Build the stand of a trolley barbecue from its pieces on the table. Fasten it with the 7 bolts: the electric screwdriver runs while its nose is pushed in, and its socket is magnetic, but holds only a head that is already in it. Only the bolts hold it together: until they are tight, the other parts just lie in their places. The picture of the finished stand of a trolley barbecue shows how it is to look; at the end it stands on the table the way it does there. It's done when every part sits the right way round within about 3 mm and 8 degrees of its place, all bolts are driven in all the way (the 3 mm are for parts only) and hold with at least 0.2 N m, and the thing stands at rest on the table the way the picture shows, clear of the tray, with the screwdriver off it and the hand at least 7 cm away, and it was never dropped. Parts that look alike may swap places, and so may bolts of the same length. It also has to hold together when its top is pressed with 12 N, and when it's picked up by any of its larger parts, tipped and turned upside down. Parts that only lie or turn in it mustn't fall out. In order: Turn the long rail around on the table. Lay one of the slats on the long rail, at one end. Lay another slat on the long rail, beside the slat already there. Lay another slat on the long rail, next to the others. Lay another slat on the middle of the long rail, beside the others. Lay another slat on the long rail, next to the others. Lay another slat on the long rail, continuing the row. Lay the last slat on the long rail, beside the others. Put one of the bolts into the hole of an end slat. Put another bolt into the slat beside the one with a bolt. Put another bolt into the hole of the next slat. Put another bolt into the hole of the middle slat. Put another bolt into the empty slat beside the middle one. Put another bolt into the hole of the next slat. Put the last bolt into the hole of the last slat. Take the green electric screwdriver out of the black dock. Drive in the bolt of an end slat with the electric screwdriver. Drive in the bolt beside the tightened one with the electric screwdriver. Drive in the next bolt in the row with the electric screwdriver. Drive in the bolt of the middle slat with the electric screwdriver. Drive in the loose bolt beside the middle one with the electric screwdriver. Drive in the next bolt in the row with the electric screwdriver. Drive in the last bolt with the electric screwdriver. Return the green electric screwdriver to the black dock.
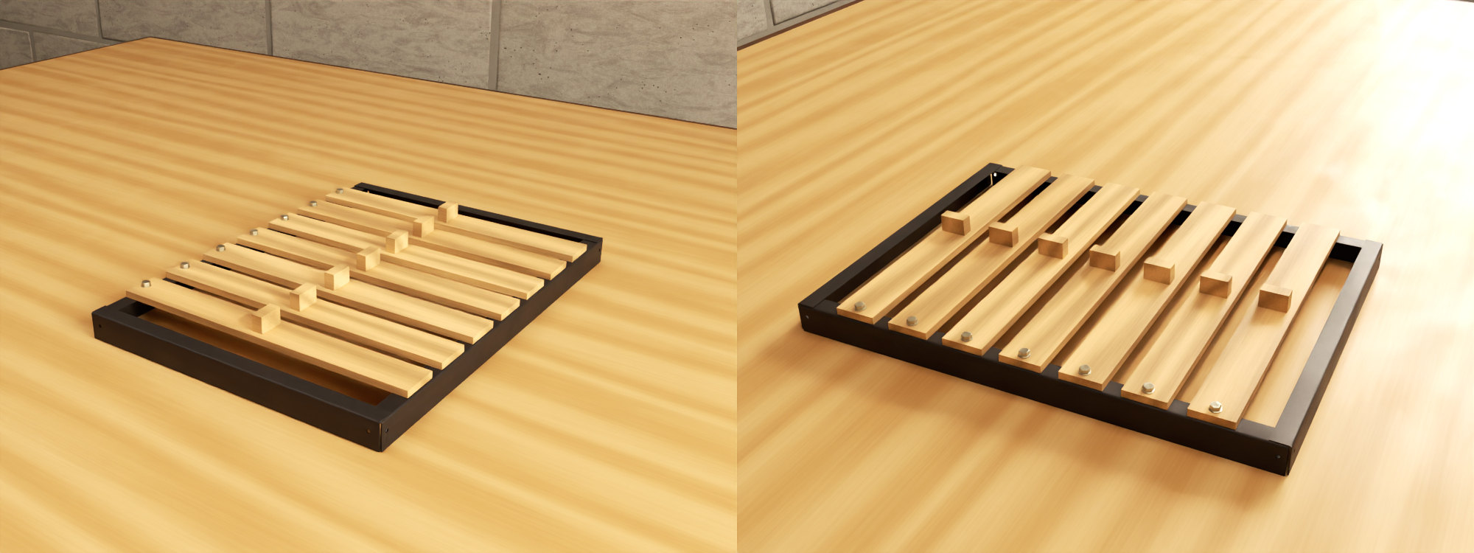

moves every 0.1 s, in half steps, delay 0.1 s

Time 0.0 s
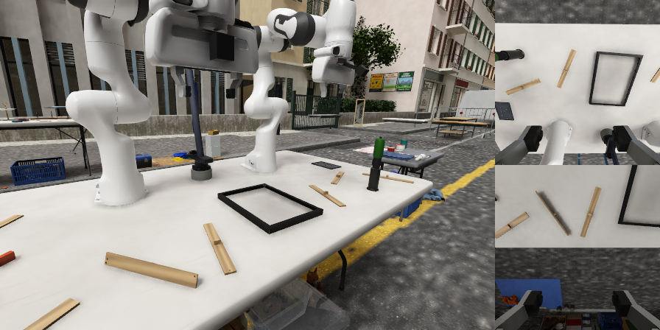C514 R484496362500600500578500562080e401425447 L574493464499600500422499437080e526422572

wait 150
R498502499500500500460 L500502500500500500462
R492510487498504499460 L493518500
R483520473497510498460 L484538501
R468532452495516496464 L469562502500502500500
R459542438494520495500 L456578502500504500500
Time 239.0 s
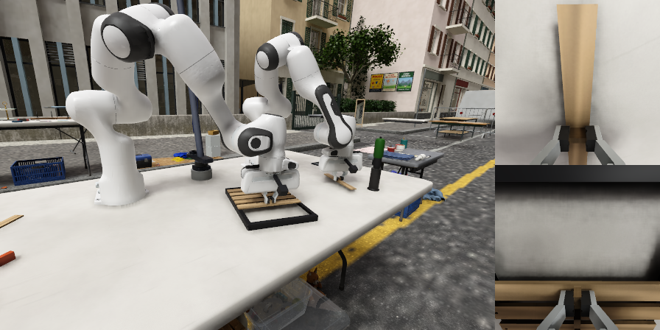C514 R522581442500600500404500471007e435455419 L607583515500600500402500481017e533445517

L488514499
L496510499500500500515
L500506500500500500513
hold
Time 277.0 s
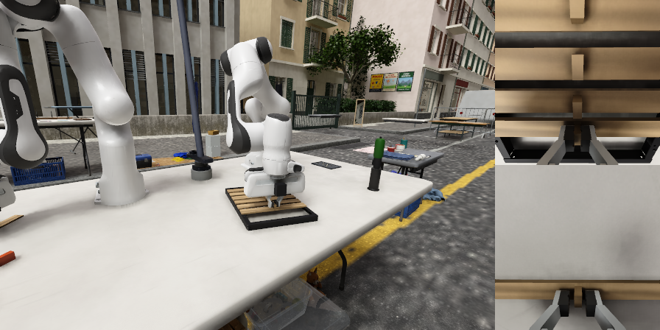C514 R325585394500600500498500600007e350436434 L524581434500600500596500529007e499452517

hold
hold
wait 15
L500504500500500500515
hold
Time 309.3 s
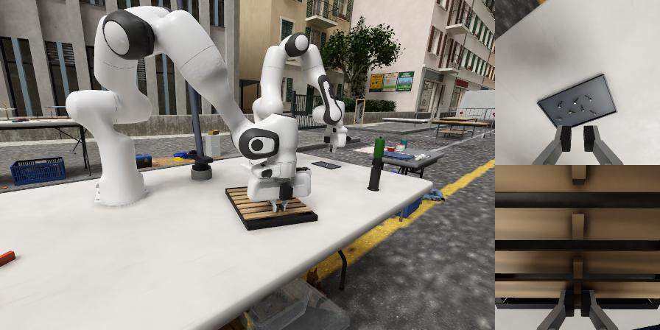C514 R527580424500600500596500530007e437455420 L629566601500600499516499401014e557428583

hold
R500502500500500500515
hold
hold
hold
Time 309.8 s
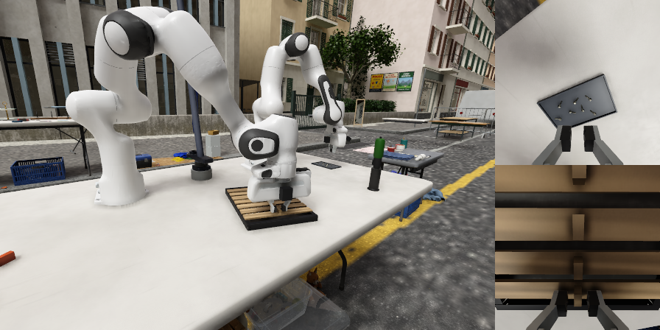C514 R527580424500600500596500529022e437455420 L629566601500600499516499401014e557428583

R500496500 L499502502500502500500
R502480501 L494508508500510500500e508502496
R501460498 L487518515502520501500
R487438488500506500500 L477532521502532501500
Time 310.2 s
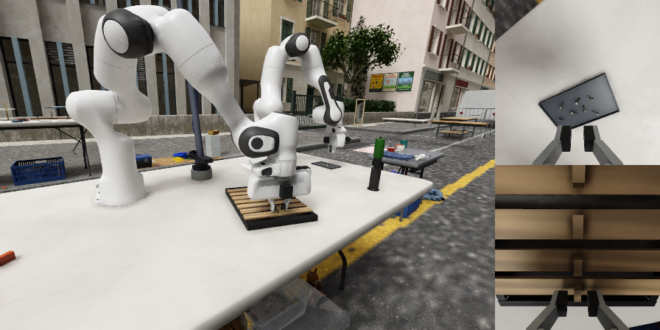C514 R527576424500600500595500530022e435453421 L628568603500600499509500400014e559429582

R467428473500514500508e447448508 L471542526500540500500
R441432459500524500500 L470544527500542500500
R420446451502530501500 L473536527501538498500
R410456446502532501500 L477528521501530498500
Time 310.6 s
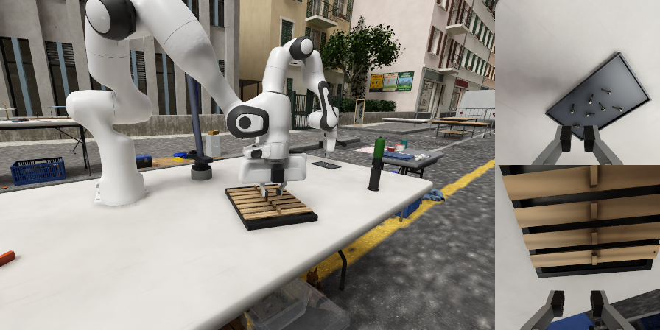C514 R516562417501600500599499515030e423441425 L622577609500600500479500402014e564432587

R409460445502532501500 L485518514501520498500
R408462442502532501500 L492508507
R408462440502534501500 L499502502502502501500
R407464441500534503500
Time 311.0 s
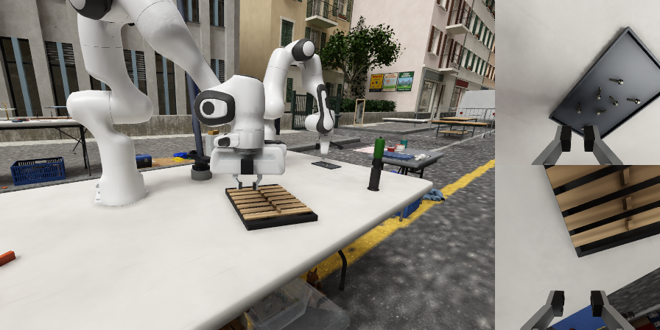C514 R497554405501600500600499491030e410431435 L620579610500600500470500405014e565433589

R408464442500534503500 L500500500
R408468442500532503500
R405470440502534501500
R402476440502534501500
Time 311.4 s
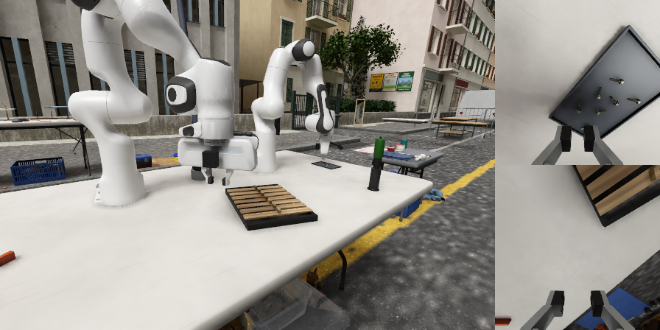C514 R478547394501600500595499468030e403425448 L620579610500600500470500405014e565433589

R400478441499532502500
R398482440499532502500
R401484439499534502500
R407490444499532502500
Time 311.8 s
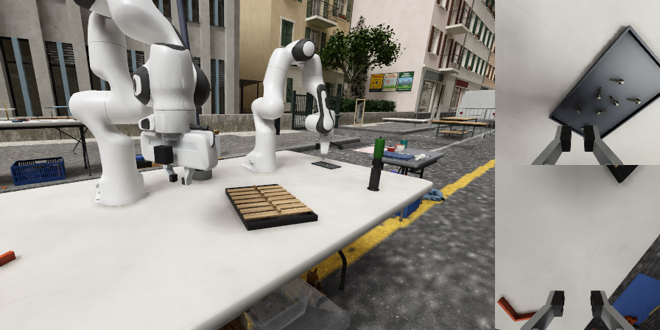C514 R457544381501600500584499446030e399423457 L620579610500600501470500405014e565433589

R420492451500528503500
R440496463500520503500
R462498477499514502500
R483500490
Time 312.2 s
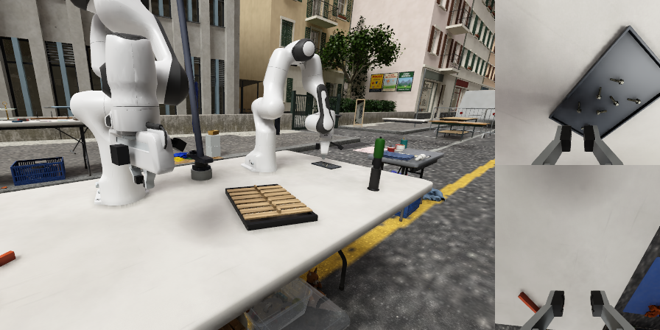C514 R444543374501600500575500434030e397423457 L620579610500600501470501405014e565433589

hold
hold
R500500500
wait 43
L500502500
L501512498498500499500
